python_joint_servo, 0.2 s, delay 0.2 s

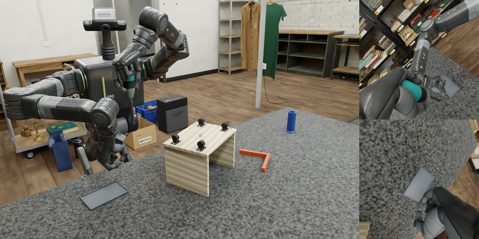R joints 100 40 -96 84 -72 96 -46, 490 -175 124, -23 66 -71, -17 -75 -64, 0, tips 18 39 106, 20 52 108, 6 44 67, -10 41 59, -22 41 53. L joints 120 -4 -83 44 127 -82 -42, 511 -130 390, 3 0 -100, 10 100 1, 27, tips 15 -21 124, 24 -63 125, 6 -63 125, -11 -43 56, -22 -42 51. Torso joints 223. Base. Camera 1324 -484 600, -78 52 -35, 57 82 -4
right.servo_j([1.740, 0.700, -1.672, 1.472, -1.262, 1.670, -0.811])
right.gripper.move(0.000)
right.move_thumb(0.018, 0.039, 0.106)
right.move_index(0.020, 0.052, 0.108)
right.move_middle(0.006, 0.044, 0.067)
right.move_ring(-0.010, 0.041, 0.059)
right.move_little(-0.022, 0.041, 0.053)
left.servo_j([2.102, -0.063, -1.442, 0.773, 2.209, -1.432, -0.727])
left.gripper.move(0.027)
left.move_thumb(0.015, -0.021, 0.124)
left.move_index(0.024, -0.063, 0.125)
left.move_middle(0.006, -0.063, 0.125)
left.move_ring(-0.011, -0.043, 0.056)
left.move_little(-0.022, -0.042, 0.051)
torso.move(0.223)
base.move(0.000, 0.000, 0.000)

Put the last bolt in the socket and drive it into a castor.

right.servo_j([1.719, 0.674, -1.627, 1.325, -1.044, 1.743, -0.616])
right.move_thumb(0.018, 0.041, 0.106)
right.move_index(0.020, 0.049, 0.106)
right.move_middle(0.006, 0.045, 0.067)
right.move_ring(-0.011, 0.042, 0.059)
right.move_little(-0.021, 0.041, 0.053)
left.servo_j([2.093, -0.040, -1.472, 0.829, 2.220, -1.390, -0.720])
left.gripper.move(0.013)
left.move_thumb(0.014, -0.046, 0.117)
left.move_index(0.022, -0.051, 0.121)
left.move_middle(0.006, -0.053, 0.121)
left.move_ring(-0.010, -0.043, 0.056)
left.move_little(-0.022, -0.041, 0.051)
torso.move(0.219)
